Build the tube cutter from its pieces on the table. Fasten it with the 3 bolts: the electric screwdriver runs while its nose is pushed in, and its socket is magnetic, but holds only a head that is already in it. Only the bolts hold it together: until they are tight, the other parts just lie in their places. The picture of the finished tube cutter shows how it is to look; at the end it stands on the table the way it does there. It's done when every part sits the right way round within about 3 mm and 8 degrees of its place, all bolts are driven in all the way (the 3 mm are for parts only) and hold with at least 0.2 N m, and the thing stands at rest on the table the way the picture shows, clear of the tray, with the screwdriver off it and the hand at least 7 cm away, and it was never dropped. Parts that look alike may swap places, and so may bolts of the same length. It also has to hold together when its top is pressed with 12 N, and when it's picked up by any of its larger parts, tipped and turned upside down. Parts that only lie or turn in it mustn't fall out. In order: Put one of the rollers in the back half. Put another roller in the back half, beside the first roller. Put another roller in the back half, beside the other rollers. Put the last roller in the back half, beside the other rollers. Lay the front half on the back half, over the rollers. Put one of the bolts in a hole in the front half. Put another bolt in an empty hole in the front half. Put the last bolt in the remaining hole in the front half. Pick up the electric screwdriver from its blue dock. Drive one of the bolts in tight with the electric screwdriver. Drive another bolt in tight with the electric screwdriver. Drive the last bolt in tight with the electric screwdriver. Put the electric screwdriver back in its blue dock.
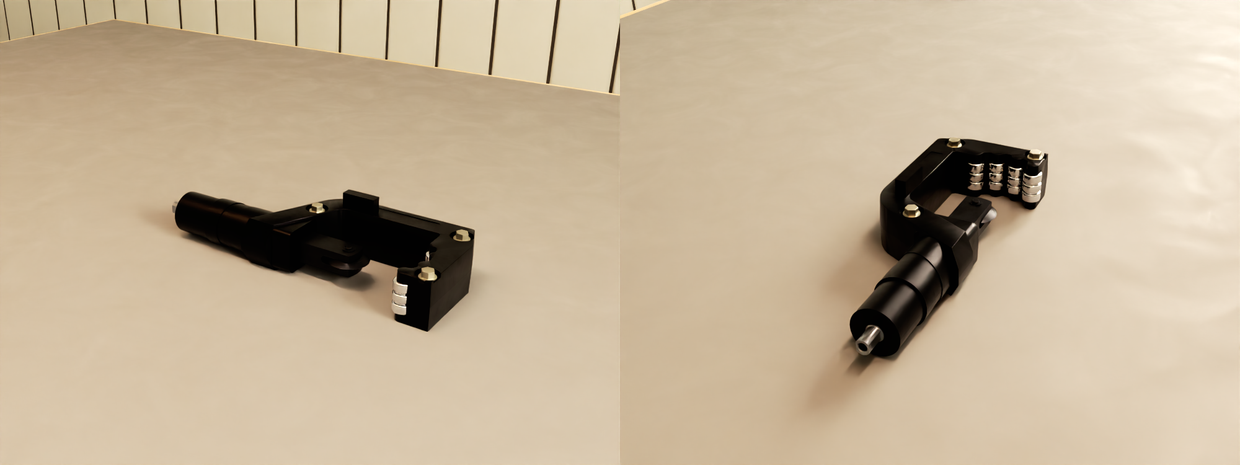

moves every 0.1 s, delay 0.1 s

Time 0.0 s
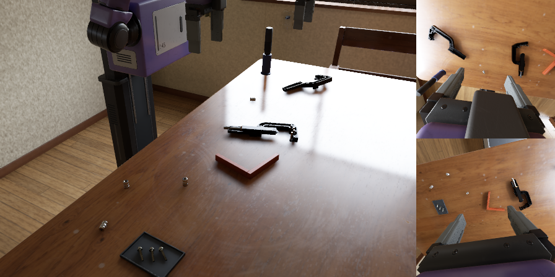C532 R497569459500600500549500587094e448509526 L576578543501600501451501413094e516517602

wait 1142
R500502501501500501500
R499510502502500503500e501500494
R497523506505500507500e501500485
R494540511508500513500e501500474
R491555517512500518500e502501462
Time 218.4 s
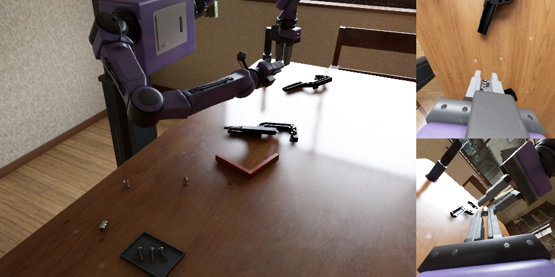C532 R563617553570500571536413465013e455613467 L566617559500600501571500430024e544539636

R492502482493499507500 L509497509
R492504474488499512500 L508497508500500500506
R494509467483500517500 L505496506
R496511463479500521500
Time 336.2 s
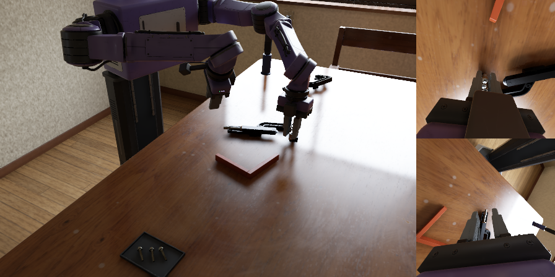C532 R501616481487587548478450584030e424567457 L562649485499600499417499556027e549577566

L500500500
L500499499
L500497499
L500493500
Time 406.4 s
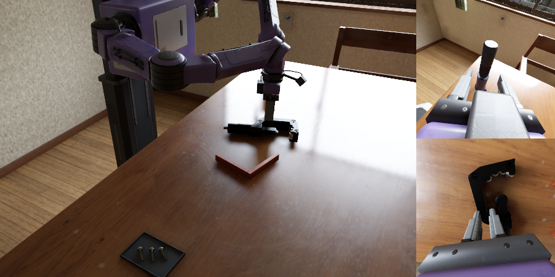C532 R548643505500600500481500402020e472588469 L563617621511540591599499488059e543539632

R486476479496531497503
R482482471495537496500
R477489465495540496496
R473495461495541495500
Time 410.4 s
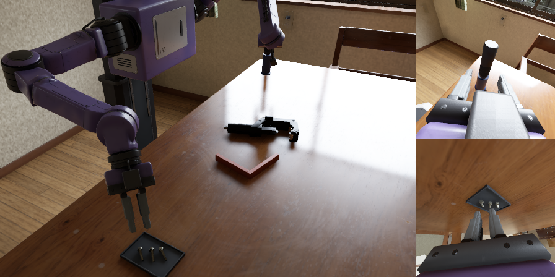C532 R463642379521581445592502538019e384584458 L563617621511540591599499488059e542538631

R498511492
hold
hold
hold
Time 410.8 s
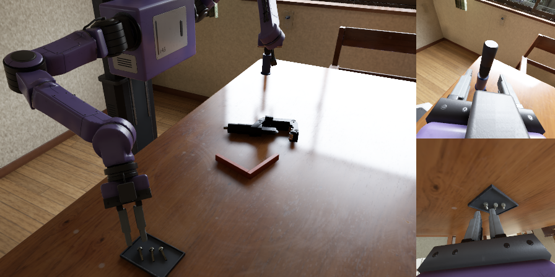C532 R461646376521580444594500535019e386583457 L563617621511540591599499488059e542538631

hold
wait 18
R500501500500500500496
R500502500
R500504499
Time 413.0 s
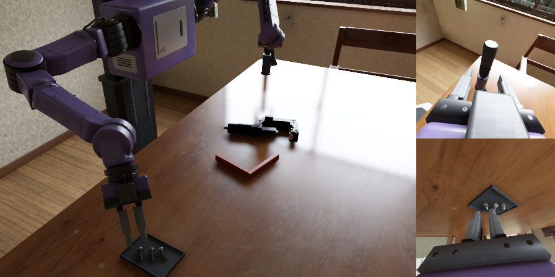C532 R461646376521580444594500535016e386583457 L563617621511540591599499488059e542538631

R501507499
R502510498
R503512498500501500500
R504511498
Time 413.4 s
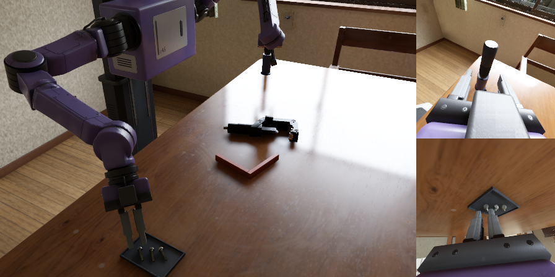C532 R462648376521580444594500535015e386583457 L563617621511540591599499488059e542538631

R503509499
R502506500
R501503500
hold
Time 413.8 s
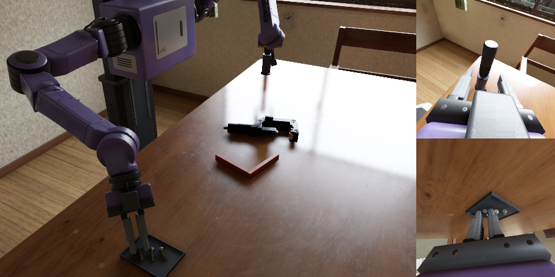C532 R463651375521580444594500535015e388583456 L563617621511540591599499488059e542538631

hold
R500500500500500500494
hold
hold
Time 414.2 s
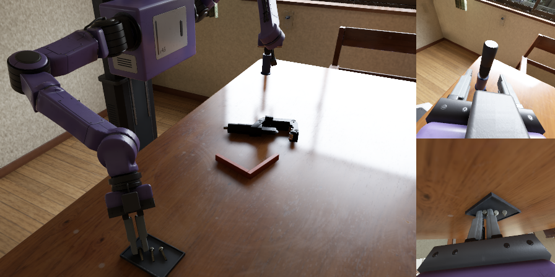C532 R463651375521580444594500534011e388583456 L563617621511540591599499488059e542538631

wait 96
R500498500
R499494500
R501487503502500500500
R504478506505501499500
R510471513508502499500
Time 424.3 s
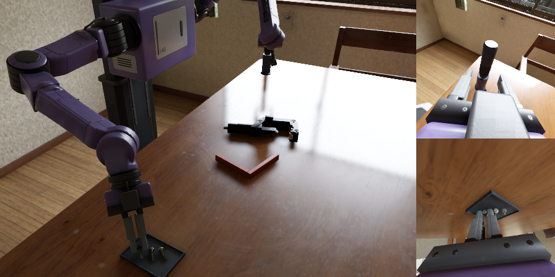C532 R463649375521581444594500534011e388583456 L563617621511540591599499488059e542538631

R517468521512503498500
R526470530515504498500
R535477539517504498500
R543483546518504498500
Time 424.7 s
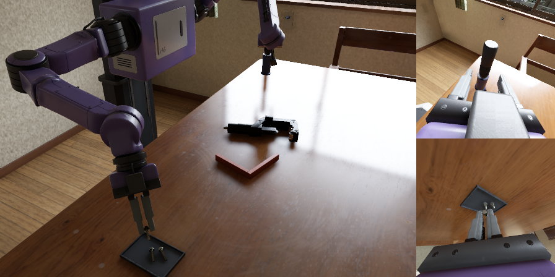C532 R468640381521586454595494531011e388583456 L563617621511540591599499488059e542538631

R549490551519504499500
R553493555519505499500e532494487
R555495557519505500500
R555496558519505500500
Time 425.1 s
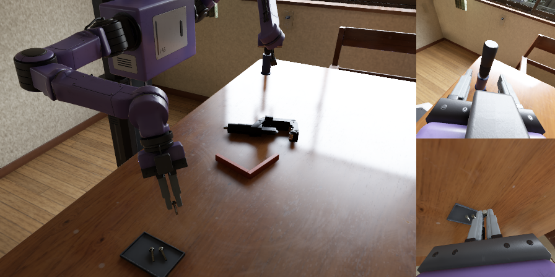C532 R482637396521593470596487525011e395580453 L563617621511540591599499488059e542538631

R555496558519505500500e541494489
R554496558519505500500
R553496558519506501500
R553495558519506501500e546494494
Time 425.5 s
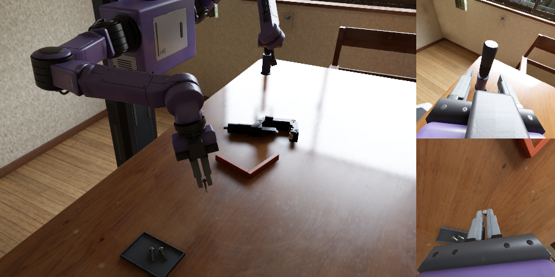C532 R498636413519597487597483516011e407578449 L563617621511540591599499488059e541539632

R553494558518506501500
R554495559518505501500
R554497559518505502500
R554497558518505502500e553498505
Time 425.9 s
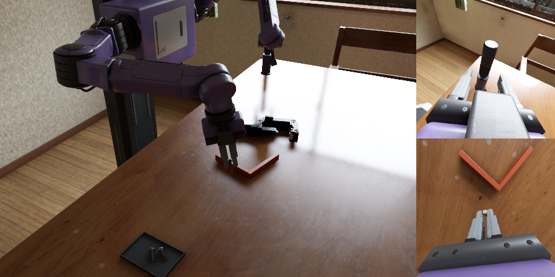C532 R515634431518598505598482507011e421576448 L563617621511540591599499488059e542538631

R554497558518505503500 Le500501500
R554496558518505503500e555502511
R554495558518505503500
R553496558518505504500
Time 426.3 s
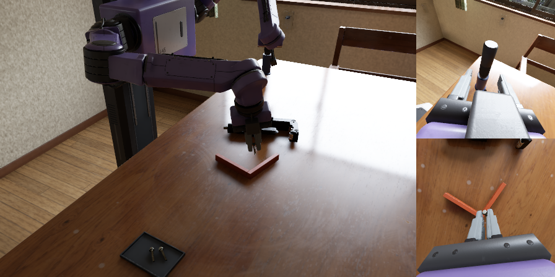C532 R531633448515596522599485499011e438575450 L563617621511540591599499488059e542539631

R554496558518506504500
R553495558518505504500e557508527
R553495558518505504500
R551496555517505504500
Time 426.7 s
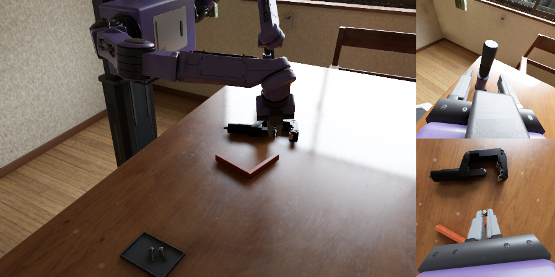C532 R547632465512591539599491491011e455576456 L563617621511540591599499488059e542539631

R548499550517505505500
R541504543514504504500
R533511535512503504500
R523517526508502502500
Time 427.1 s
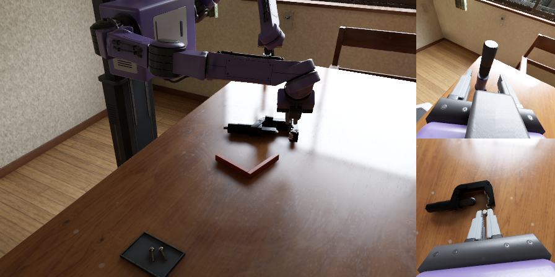C532 R561631480510584554599498485011e472579468 L563617621511540591599499488059e542539631

R516521518
R510521511502501500500
R506517506
R503513503
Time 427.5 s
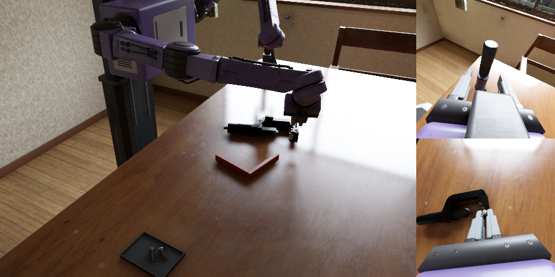C532 R566637486509581558599501484011e481584478 L563617621511540591599499488059e542539631

hold
hold
hold
hold
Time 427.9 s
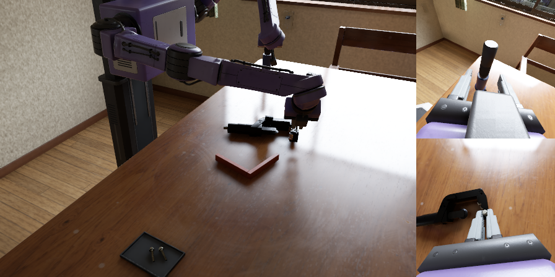C532 R567640487509581558599500484011e482586480 L563617621511540591599499488059e542539631

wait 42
R500501500499500500500
R500502500
R501503499
R501503499
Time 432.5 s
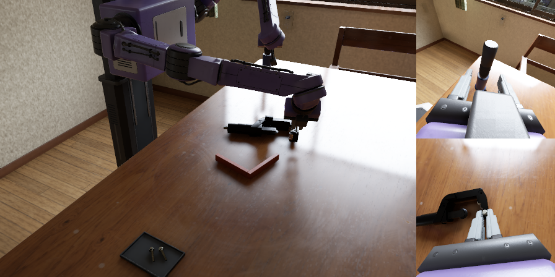C532 R567640487509581558599500484011e482586480 L563617621511540591599499488059e542539631

R500503500
R500502501
hold
R499501501
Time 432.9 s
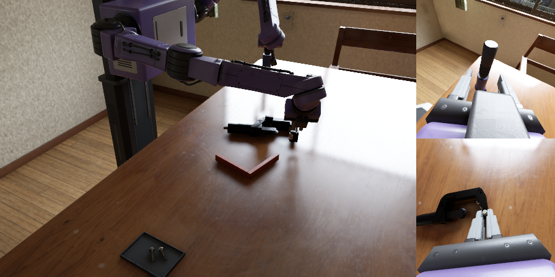C532 R567641486509581558599500484011e482586480 L563617621511540591599499488059e542539631

R500500500
hold
R501500500
hold
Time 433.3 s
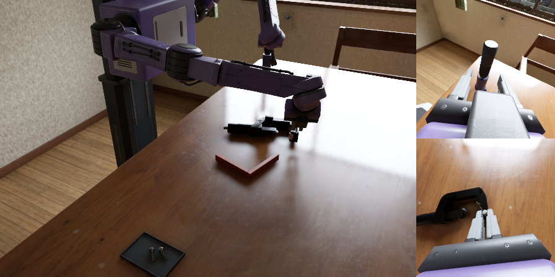C532 R567641486509581557599500484011e482586480 L563617621511540591599499488059e542539631

R500501501
R500501502
R499501501
hold
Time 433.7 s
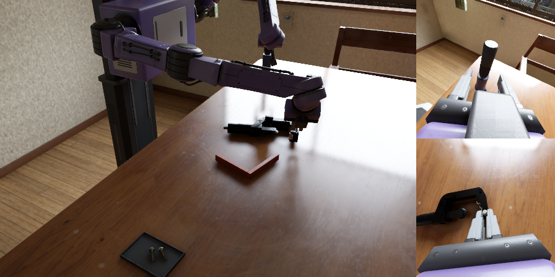C532 R567641486509581557599500484011e482587481 L563617621511540591599499488059e542539631

hold
hold
hold
hold
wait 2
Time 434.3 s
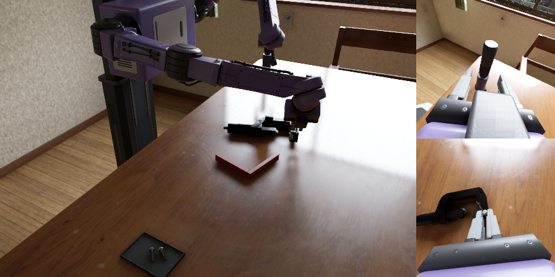C532 R567641487509581557599500484011e482586480 L563617621511540591599499488059e542539631

hold
R500501500
R500502500
R500504500499500500500
R500503500494500501500
R500502499487500502500
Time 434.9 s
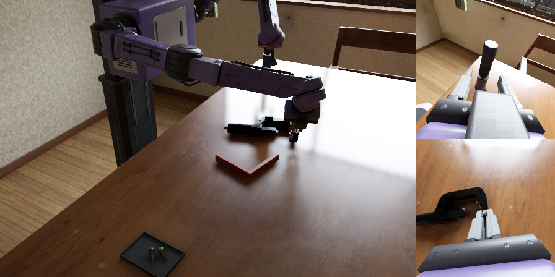C532 R567642486509582557599500484011e482587480 L563617621511540591599499488059e542539631

R500500499478500504500e496484493
R500499499471500505500
R500499499466500505500
R499498499464499506500
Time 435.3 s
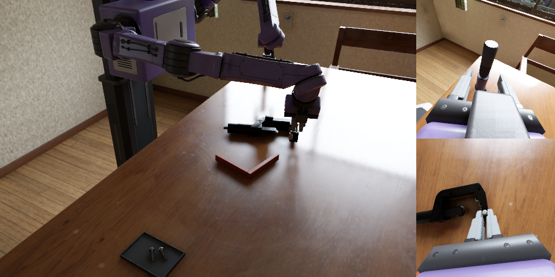C532 R567642486506592538599501484012e481583478 L563617621511540591599499488059e542539632

R499498499463499506500
R499497499462500506500e513477523
R500497499466500505500
R500497499472500504500
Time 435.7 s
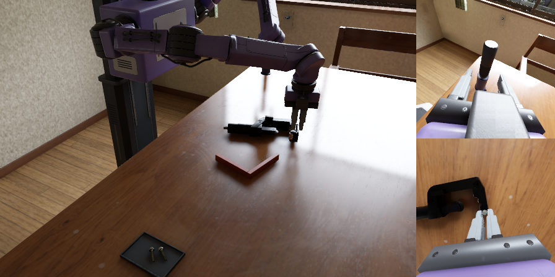C532 R567642486500600501599500484012e483575482 L563617621511540591599499488059e541539632

R500499498487500502500
R500500497502500500500
R500501496514500498500
R499502495519500497500
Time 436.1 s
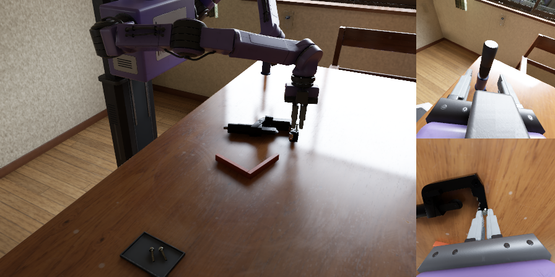C532 R567641486498599487599500484011e486572487 L563617621511540591599499488059e542539632

R499503496519500497500
R499504496517500497500
R499506497512500498500
R500507498
